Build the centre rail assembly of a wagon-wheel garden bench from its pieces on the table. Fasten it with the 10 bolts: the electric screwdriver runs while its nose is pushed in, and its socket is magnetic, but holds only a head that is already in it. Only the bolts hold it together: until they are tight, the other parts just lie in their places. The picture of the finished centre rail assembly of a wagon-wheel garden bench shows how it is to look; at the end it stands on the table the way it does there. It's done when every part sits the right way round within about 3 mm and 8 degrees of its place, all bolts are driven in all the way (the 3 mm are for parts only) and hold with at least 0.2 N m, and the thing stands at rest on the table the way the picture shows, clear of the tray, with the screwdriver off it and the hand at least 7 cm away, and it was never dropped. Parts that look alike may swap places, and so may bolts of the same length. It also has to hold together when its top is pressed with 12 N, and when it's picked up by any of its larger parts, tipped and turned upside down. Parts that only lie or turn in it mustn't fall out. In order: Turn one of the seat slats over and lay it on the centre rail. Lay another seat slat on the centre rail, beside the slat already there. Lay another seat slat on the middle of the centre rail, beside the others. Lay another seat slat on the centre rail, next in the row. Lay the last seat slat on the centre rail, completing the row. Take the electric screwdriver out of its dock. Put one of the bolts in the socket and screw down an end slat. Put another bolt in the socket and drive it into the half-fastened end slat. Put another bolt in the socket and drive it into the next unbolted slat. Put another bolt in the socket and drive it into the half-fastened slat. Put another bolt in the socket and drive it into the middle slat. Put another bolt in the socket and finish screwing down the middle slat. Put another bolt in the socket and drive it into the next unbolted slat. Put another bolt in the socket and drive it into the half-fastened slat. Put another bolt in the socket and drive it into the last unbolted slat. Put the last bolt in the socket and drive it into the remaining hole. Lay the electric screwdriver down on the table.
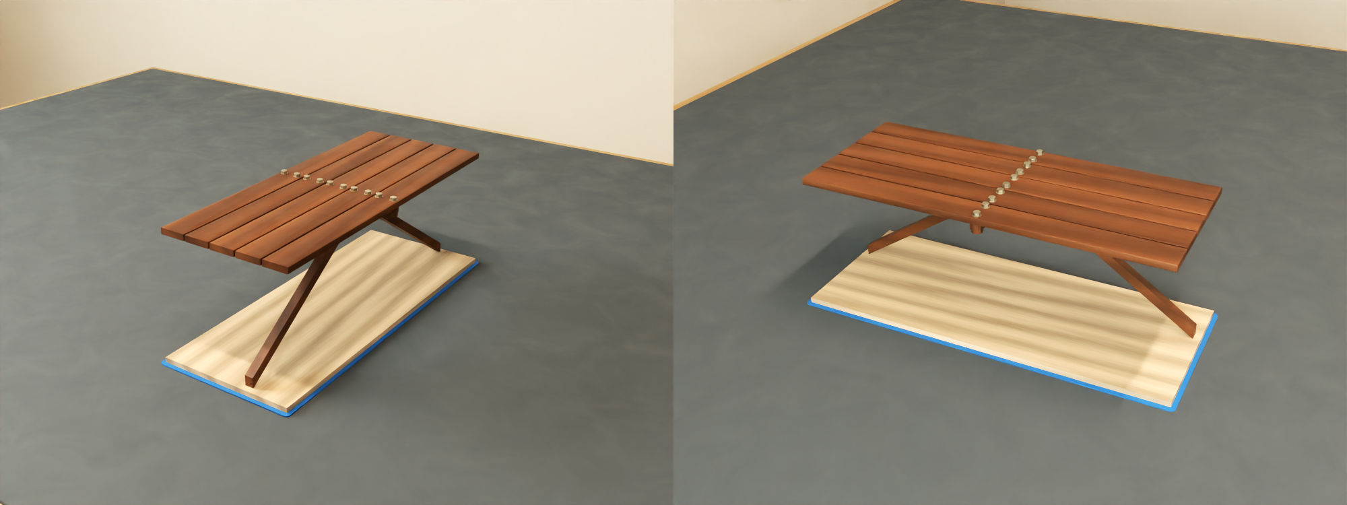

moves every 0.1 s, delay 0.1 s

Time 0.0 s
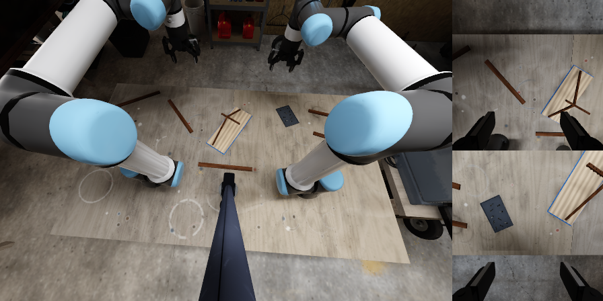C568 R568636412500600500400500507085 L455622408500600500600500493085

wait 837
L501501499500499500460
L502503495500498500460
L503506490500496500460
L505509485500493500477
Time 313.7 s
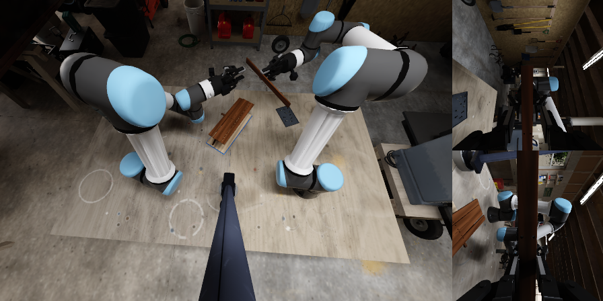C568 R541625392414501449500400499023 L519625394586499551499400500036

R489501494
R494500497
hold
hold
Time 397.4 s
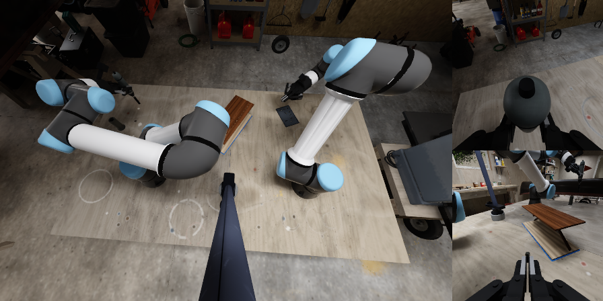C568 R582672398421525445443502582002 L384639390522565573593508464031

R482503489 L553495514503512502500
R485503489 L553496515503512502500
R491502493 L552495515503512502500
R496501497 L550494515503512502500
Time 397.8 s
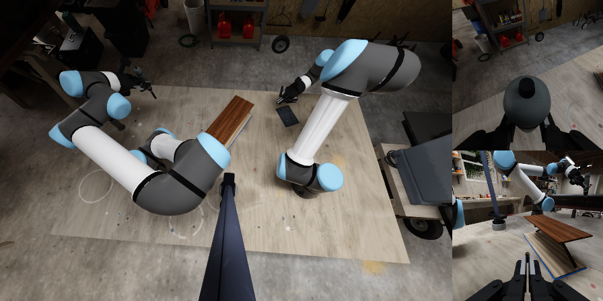C568 R575673394420516442441500581002 L410636397535563569584513447031

L550494515503512501500
L552494514503512501500
L552494512504511502500
L553494511504512501500
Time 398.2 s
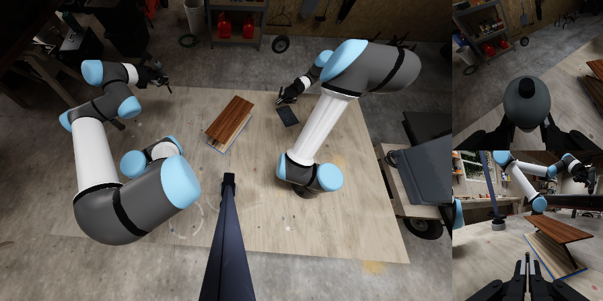C568 R574673393420516442441500581002 L432634403544562564572517433031

L552495508503512500500
L553495503503513500500
L553494498504513499500
L551494493504513497500
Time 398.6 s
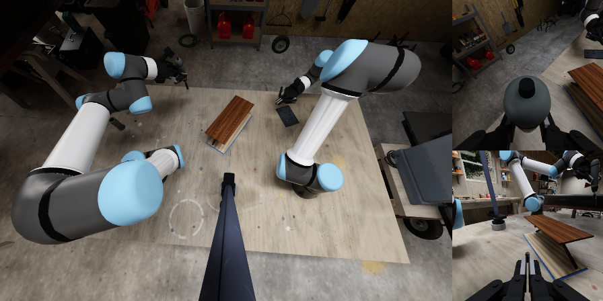C568 R574673393420516442441500581002 L455631404555560558559521422031

L551495490503513497500
L551494488503514497500
L550493488503514497500
L552493488503514497500
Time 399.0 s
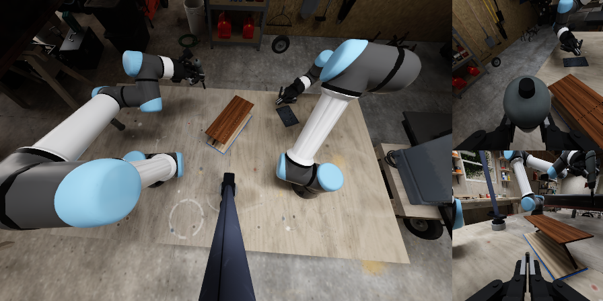C568 R574673393420516442441500581002 L477629399568556548543522413031

L552494489503513497500
L551494489503513496500
L552494488503514496500
L552495488503514497500
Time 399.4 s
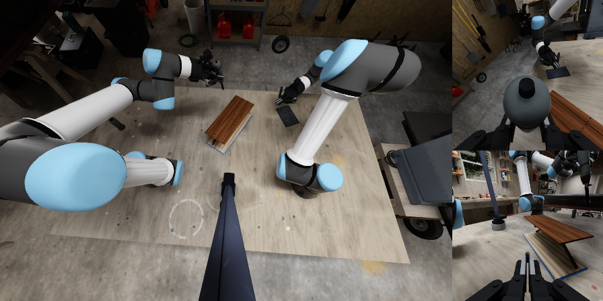C568 R574673393420516442441500581002 L499626394578551536526524407031

L552495488503514497500
L552495487504513496500
L551495486504513496500
L551495486503513497500
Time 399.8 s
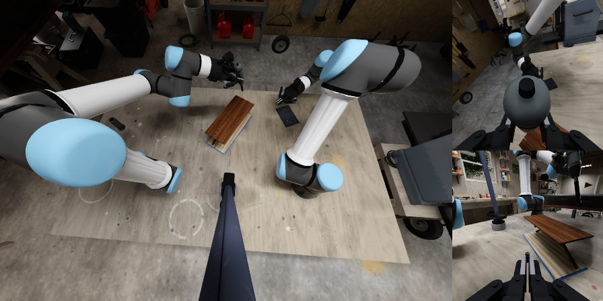C568 R574673394420516442441500581002 L522624388585547522509528404031

L551494487503514497500
L551494489503513497500
L547494491503512496500
L543494492502511497500
